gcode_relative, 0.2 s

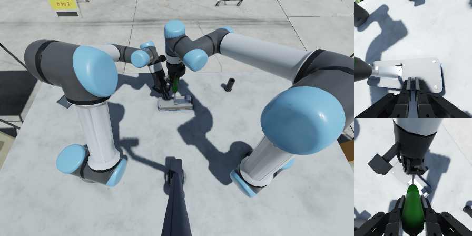R 448 1 213, 1 1 -100, 73 -68 0, 31. L 469 54 69, -53 -31 -79, -9 95 -31, 7. Camera -96 -1 845, 46 -1 -89, -2 -100 0

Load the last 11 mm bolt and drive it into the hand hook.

T1 G91 G1 X-0.8 Y0.4 Z-1.8 A0.0 B0.0 C0.0 S21.4
T2 G91 G1 X0.0 Y0.0 Z0.0 A0.0 B0.0 C0.0 S8.4
